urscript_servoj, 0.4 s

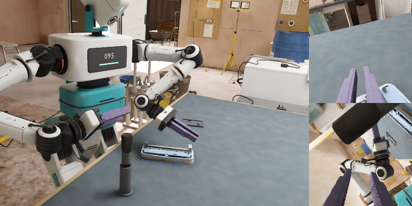R joints 44 73 -60 104 -9 63 -147, 394 -148 234, -2 100 2, -71 0 -71, 39. L joints 96 13 -133 123 -153 106 138, 498 153 90, 87 30 -39, 29 -95 -9, 15. Torso joints 296. Base. Camera 1008 -716 566, -61 72 -33, 75 66 6
servoj([0.7695, 1.2724, -1.0428, 1.8169, -0.1489, 1.0909, -2.5742]) # right
rq_move(176) # right
servoj([1.6787, 0.2214, -2.3193, 2.1486, -2.6770, 1.8423, 2.4147]) # left
rq_move(225) # left
set_torso([0.296])
set_base([0.000, 0.000, 0.0000])

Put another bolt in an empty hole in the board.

servoj([0.7714, 1.2736, -1.0415, 1.8195, -0.1485, 1.0886, -2.5737]) # right
servoj([1.9210, 0.5226, -2.4340, 2.2882, -2.5735, 1.4706, 1.8746]) # left
